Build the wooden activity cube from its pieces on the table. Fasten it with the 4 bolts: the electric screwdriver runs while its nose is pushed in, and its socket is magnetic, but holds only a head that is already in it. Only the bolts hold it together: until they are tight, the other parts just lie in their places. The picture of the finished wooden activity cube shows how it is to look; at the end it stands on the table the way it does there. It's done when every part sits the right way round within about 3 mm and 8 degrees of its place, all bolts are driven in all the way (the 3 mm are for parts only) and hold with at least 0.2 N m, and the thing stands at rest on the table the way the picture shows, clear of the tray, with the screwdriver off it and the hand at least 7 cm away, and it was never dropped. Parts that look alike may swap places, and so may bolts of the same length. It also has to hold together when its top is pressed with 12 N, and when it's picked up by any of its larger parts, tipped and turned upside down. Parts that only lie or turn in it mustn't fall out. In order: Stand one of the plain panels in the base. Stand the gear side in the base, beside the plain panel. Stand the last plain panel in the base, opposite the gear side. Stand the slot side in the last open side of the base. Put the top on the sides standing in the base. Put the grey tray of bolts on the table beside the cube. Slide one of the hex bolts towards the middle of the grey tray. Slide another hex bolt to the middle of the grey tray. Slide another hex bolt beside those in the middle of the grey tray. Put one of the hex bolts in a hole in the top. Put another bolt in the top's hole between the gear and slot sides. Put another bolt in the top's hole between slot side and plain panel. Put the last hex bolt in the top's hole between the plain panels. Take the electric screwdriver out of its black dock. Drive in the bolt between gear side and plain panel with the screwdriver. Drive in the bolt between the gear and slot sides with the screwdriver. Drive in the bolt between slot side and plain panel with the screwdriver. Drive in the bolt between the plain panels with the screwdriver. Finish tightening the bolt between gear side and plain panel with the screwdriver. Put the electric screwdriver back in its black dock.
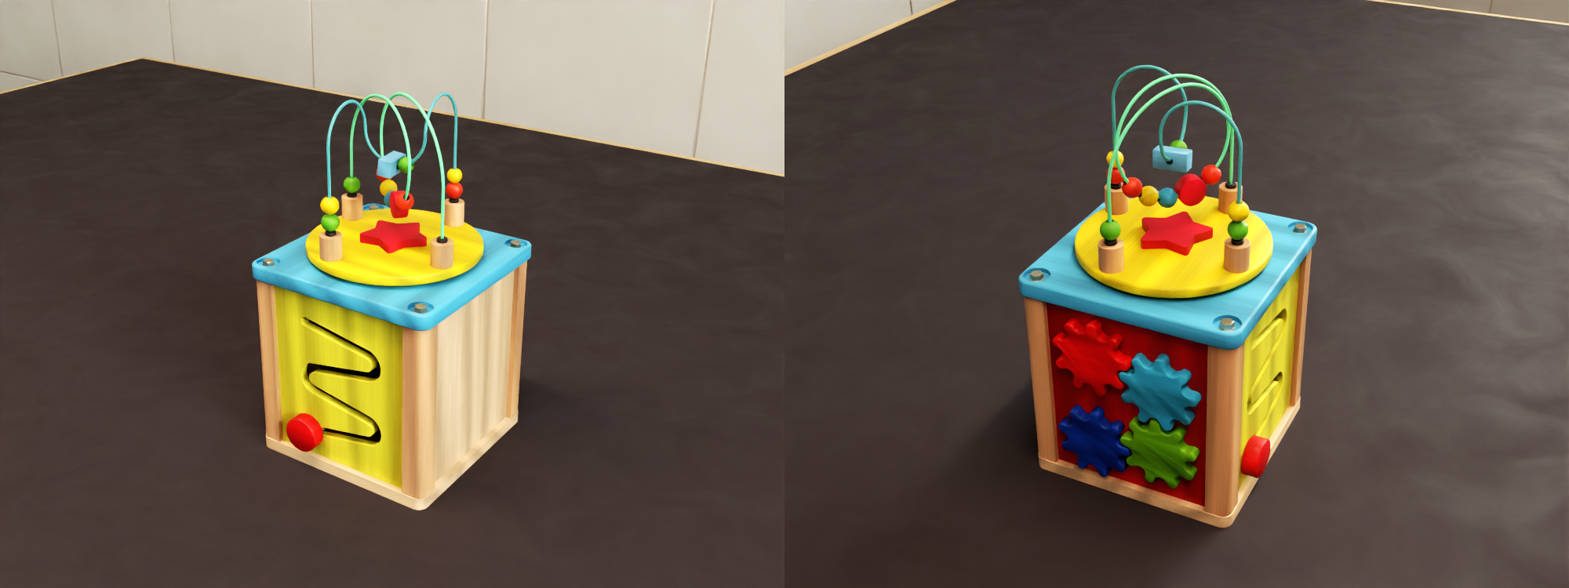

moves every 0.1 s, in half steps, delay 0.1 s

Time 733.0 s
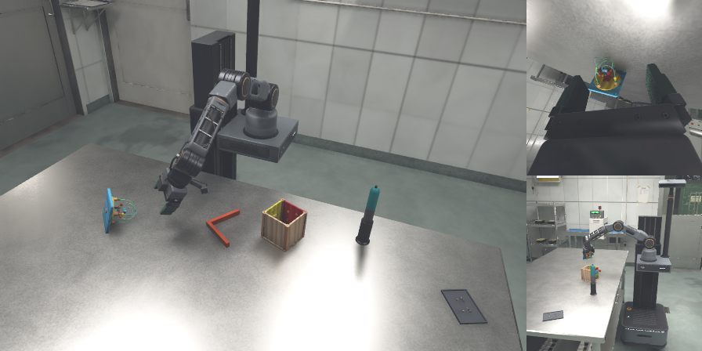C533 R418692505441580514532539414090e478614568

R413502511495500530500
R435502507497498523500
R459502503497498514500
R479500501
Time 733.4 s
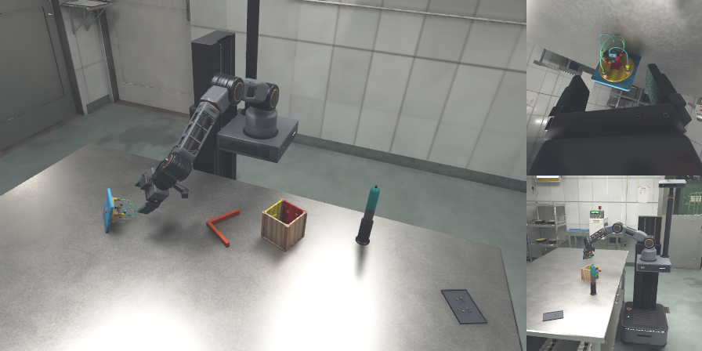C533 R405692506431571512527541413090e474618568

R494500500500500503500
hold
hold
hold
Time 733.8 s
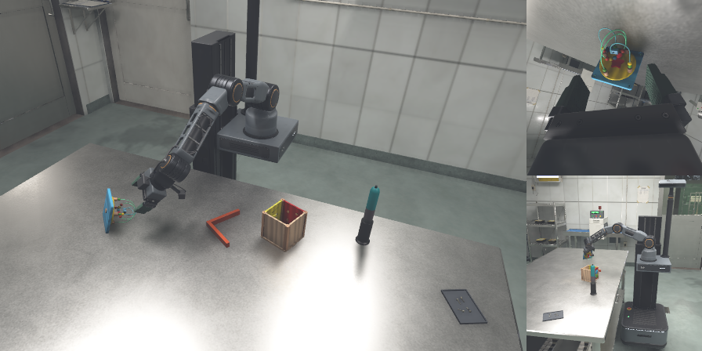C533 R405692506430570512527542413090e473618568

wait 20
R500502500
R483506497
R463514494500500503500
R452518493499500504500
R453520495
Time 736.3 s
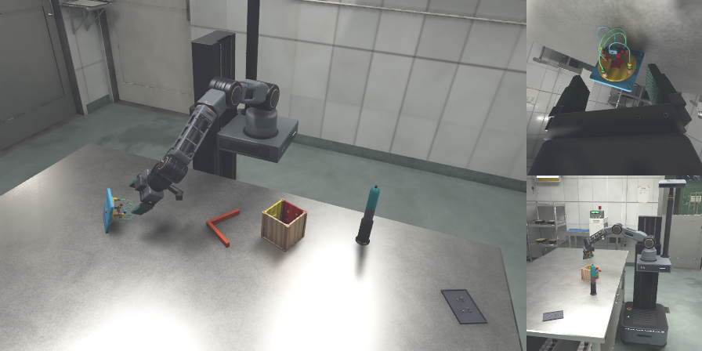C533 R399695505429569512526542413090e470624567

R462520498
R470522504
R474522505500500503500
R474522505
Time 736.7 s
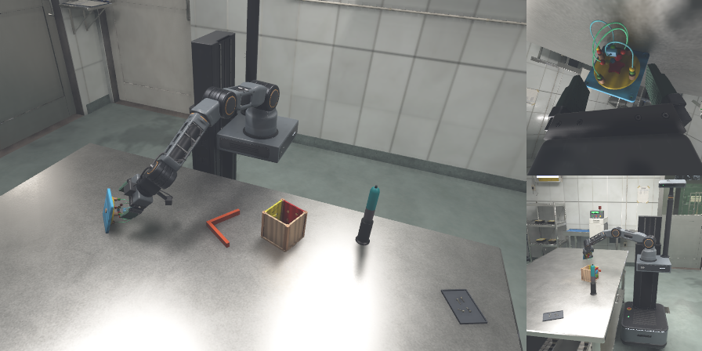C533 R393699506429569512526542413090e467632567

R476524504
R479522504
R486512503
R493504501
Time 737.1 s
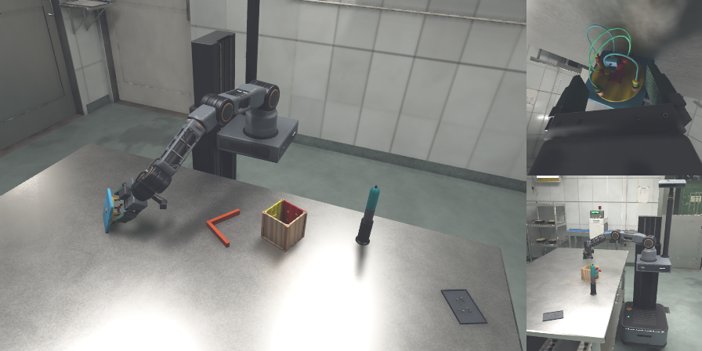C533 R388704506428568512526542413090e465637567

hold
hold
hold
hold
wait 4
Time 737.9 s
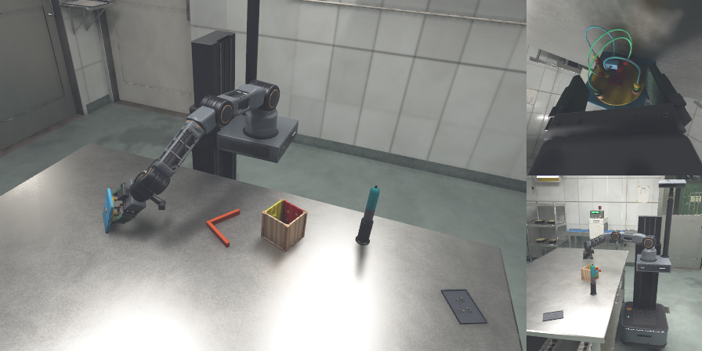C533 R387704506428568512526542413090e465638567

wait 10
R503500500500500500460
R503500500500500500460
R500500500500500500460
hold
hold
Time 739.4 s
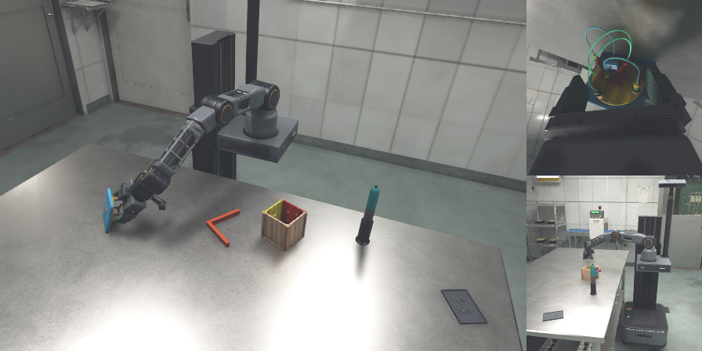C533 R387704506428568512526542413090e465638567

hold
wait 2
R500500500500500500460
R500500500500500500460
R501500501500500500460
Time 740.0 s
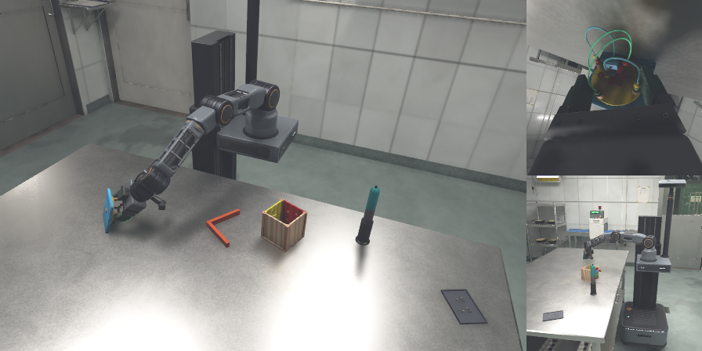C533 R387704506428568512526542413068e465638567

R501500501500500500490
R500500500499500499490
R500500500499500499490
hold
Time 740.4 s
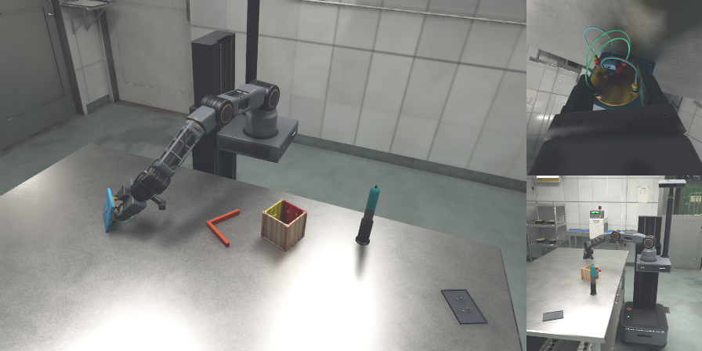C533 R387704507428569511526542413067e465637567

hold
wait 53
R500494500
R500472497
R500448497
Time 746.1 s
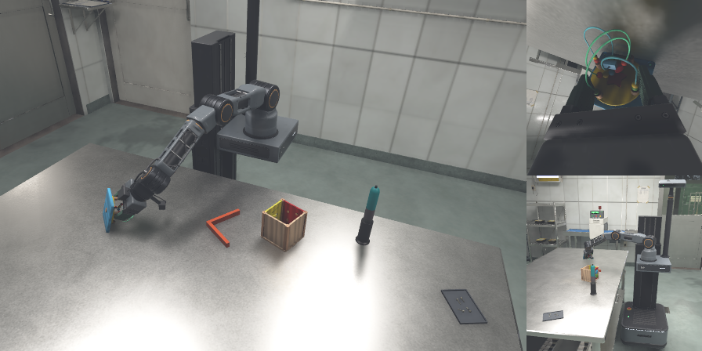C533 R387700506428569511526541413067e465636568

R503432497503496503500
R510430493507492504500
R520436483513482507500
R529444475520474509500
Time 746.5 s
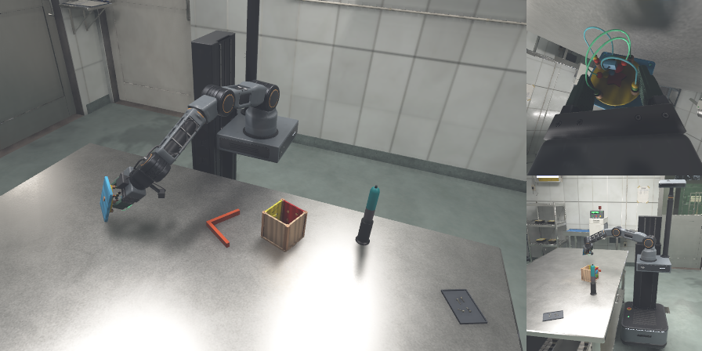C533 R390687504425565509533548419067e467626568

R533454474524470510500
R533458474522470512500
R536464474522470512500
R540466473524472510500
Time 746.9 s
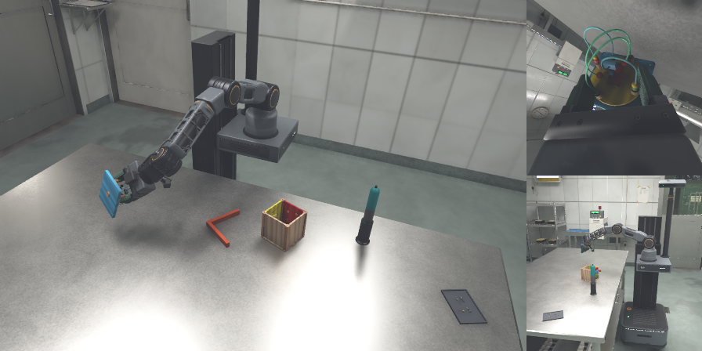C533 R397679499419559503543562434067e473619568

R544468474524472510500
R547470474524472510500
R550472474522472512500
R554476473522470512500
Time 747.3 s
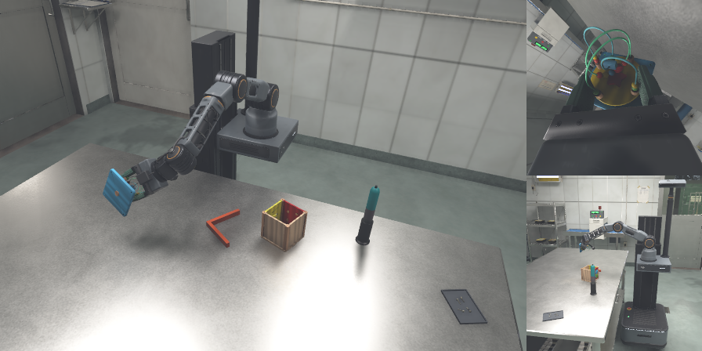C533 R407673493415553495549575456067e479614568

R557478476524470510500
R558478477524472510500
R561480477522472512500
R564482477522470512500
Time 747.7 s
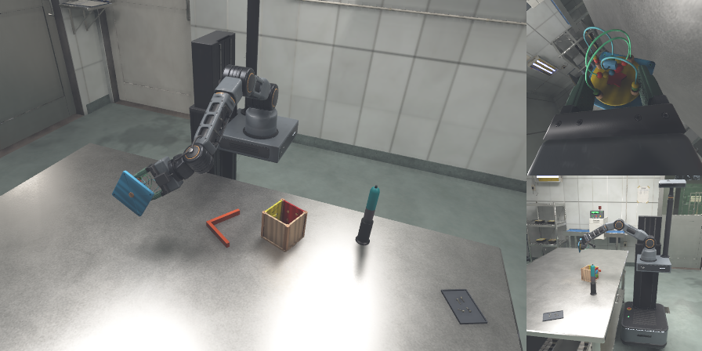C533 R419668488413547485549585481067e485608568

R567482480522470512500
R570482480524472513500
R571482482522472515500
R571484487522472515500
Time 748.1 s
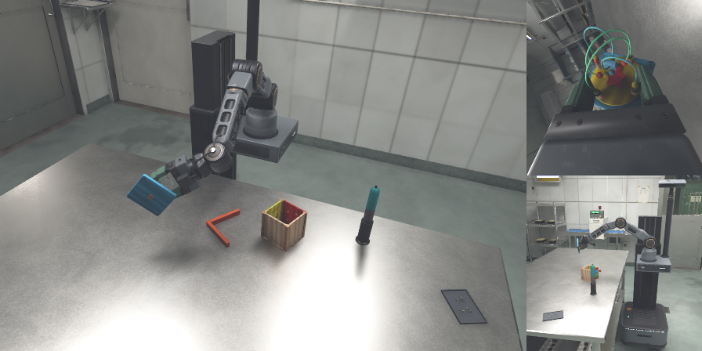C533 R434665484413542474542590506067e492603570

R571484490521472513500
R572486492521472513500
R574488493522472515500
R572488494521470516500
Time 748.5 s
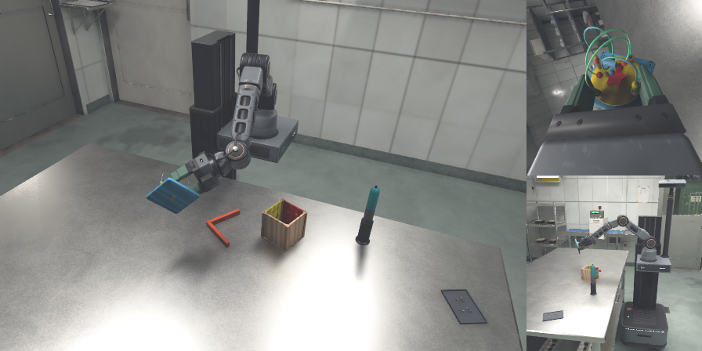C533 R451662482416538461527591531067e499598572

R571490496521472516500
R571490499521472516500
R571492501521472516500
R571496504521472516500
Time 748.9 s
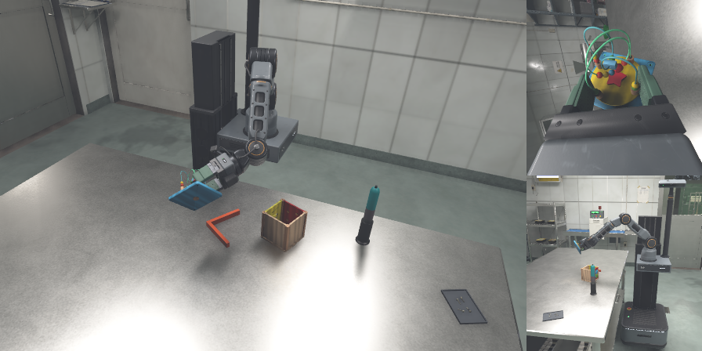C533 R465660482420536451510588547067e505594576

R571498507519472517500
R572498509518470519500
R571496510518470519500
R569498511519472517500
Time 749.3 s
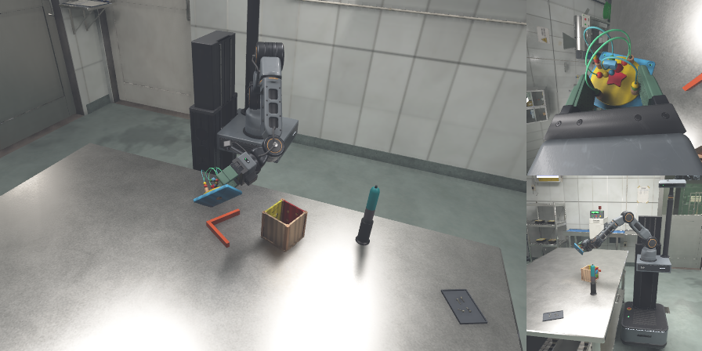C533 R480660484428533440487580559067e510590580

R568498513518472519500
R568500516517472520500
R566500517517472520500
R565502518517472520500
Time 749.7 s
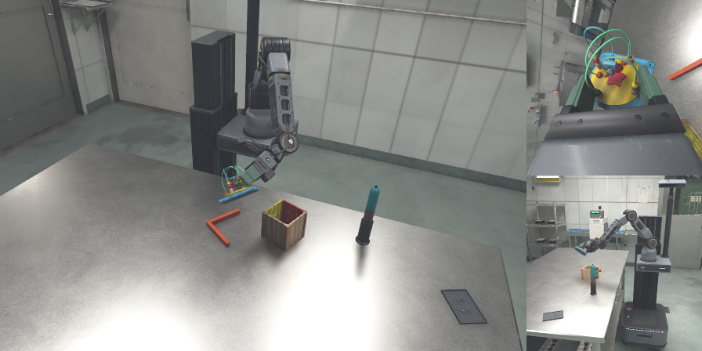C533 R496660487438532429461566564067e515587584

R563502520517472520500
R562506521517472523500
R560506522517472523500
R558508522515472522500
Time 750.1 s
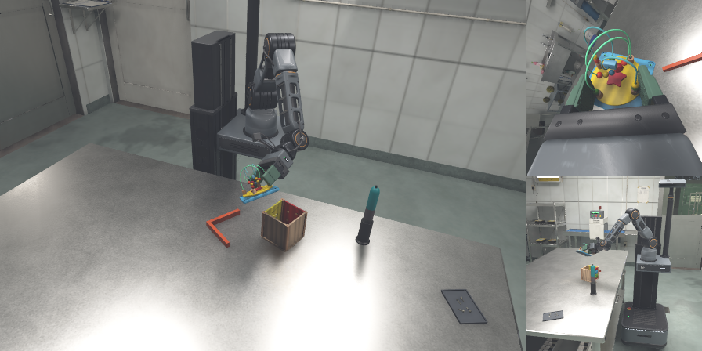C533 R509661492448532421438550561067e518585588

R552510522514472523500
R549512522514472523500
R549514522514472523500
R548512521512474524500
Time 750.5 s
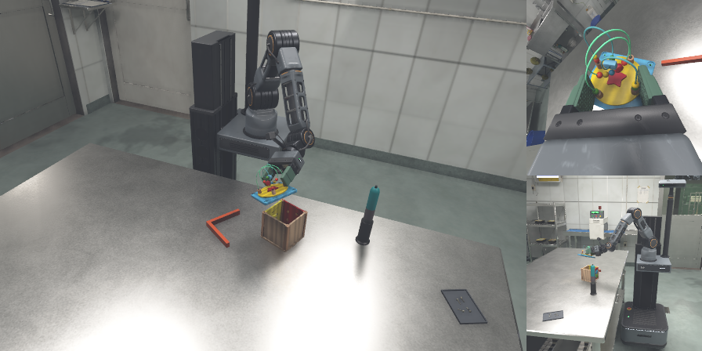C533 R520664497460533414420532550067e521583591

R548512521511474526500
R543512522512472524500
R543518522512472524500
R539524521512474524500
